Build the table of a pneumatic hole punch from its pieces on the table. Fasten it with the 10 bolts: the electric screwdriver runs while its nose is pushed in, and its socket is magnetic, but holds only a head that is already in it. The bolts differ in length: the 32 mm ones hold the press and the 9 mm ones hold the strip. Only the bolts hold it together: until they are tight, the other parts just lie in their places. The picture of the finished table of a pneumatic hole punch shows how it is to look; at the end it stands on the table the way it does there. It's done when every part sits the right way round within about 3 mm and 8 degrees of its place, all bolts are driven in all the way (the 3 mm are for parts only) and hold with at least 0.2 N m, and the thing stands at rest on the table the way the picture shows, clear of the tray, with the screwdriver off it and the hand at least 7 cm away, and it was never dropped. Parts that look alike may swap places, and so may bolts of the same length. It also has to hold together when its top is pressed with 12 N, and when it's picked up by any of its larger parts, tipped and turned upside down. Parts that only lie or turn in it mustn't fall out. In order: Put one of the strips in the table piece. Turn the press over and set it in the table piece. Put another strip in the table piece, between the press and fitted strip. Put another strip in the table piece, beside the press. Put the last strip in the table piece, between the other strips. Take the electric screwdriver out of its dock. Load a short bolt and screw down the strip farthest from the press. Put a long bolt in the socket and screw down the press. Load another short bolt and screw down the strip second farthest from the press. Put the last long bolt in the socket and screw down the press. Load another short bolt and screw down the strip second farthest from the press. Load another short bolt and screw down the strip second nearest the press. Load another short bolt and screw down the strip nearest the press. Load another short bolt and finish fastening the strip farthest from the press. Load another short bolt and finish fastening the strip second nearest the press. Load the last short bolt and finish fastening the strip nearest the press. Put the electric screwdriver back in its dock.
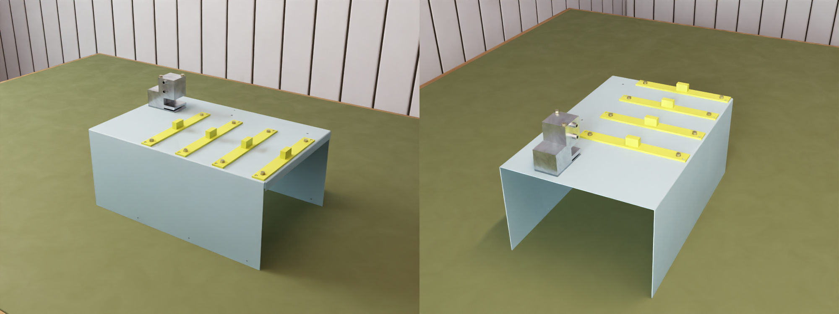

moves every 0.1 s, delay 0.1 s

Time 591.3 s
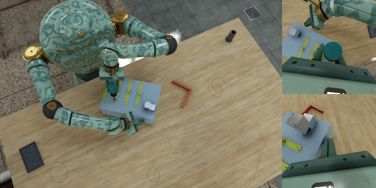C572 R501812316566570525534500406002e395762320 L464770345496586449400495498033e531745396

L500500501
L499498500
L498496500
L498496500
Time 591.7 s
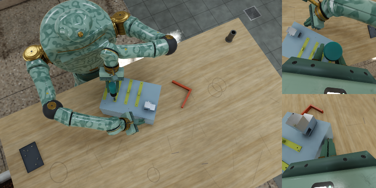C572 R501812316566571525534501406002e395762320 L464770345497587450400496498033e530745395

hold
R499499501 L499498501
L499501501
L499504500
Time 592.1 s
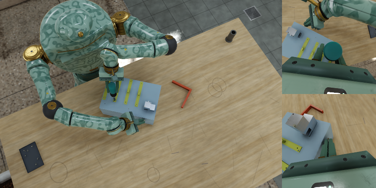C572 R501812316566571525534500406002e395762320 L464770345497586450400495498033e530745395

L499506499501500500500
L499507498502499500500
L498508498503501500500
L497507497503502498500
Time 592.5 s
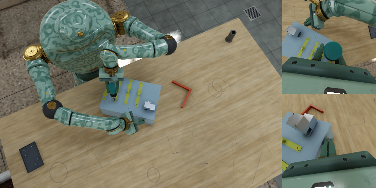C572 R501812316566571525534500406002e395762320 L463771344498587450400495497033e530745395

L496507497503502497500
L497507499501502498500
L497507501500501498500
L499507501499500499500
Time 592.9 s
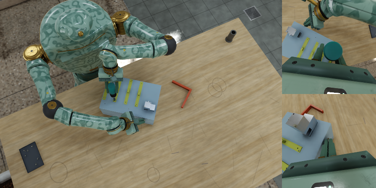C572 R501812316566571525534500406002e395762320 L463771345498587450400496498033e529744394

L501507500500500501500
L503507499501500502500
L503508497502501503500
L502508495504501502500
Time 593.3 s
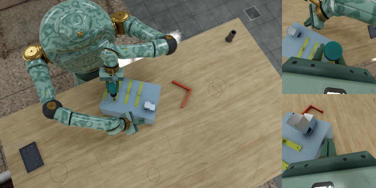C572 R501812316567570525534500406002e395762320 L464771345497586449400495498033e531745395

L500508494505500501500
L498507494506500499500
L496507494506500498500e491501489
L495507496504500497500
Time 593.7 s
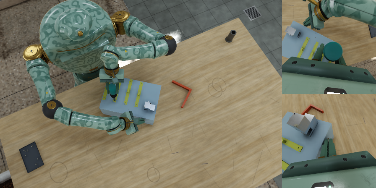C572 R501812316566571525534500406002e395762320 L464771343496588453400495498033e530746395

L495507499502501496500
L496507502500501497500
L497507503499500498500
L499506502499500499500
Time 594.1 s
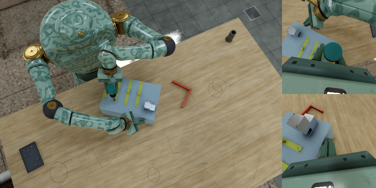C572 R501812316566571525534500406002e395762320 L463771344499588452400498498033e528745393

L500506500500500500500
L500506498501501501500
L501506496503501502500
L500506494504500502500
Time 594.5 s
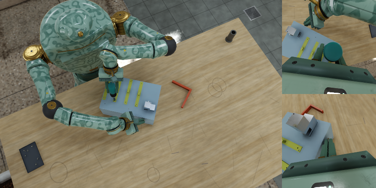C572 R501812316566571525534500406002e395762320 L463771344497587451400496498033e530746394

L499506494505500501500
L496506494505500499500
L495507495505501497500
L494507497504501496500
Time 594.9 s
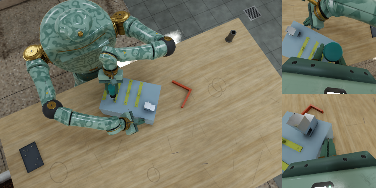C572 R501812316567571524534500406002e395762320 L463771343498589454400497498033e528745393

R500500501500499500500 L494508499503500496500
L495508501501500496500
L496508503499501497500
L498508502499501498500
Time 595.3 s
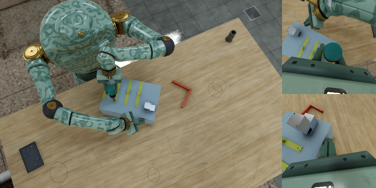C572 R501812316566571525535500406002e395762320 L462771344500588453400499497033e527743393

L499507500500501499500
L500507498501501500500
L501507496502500501500
L500507494504500500500
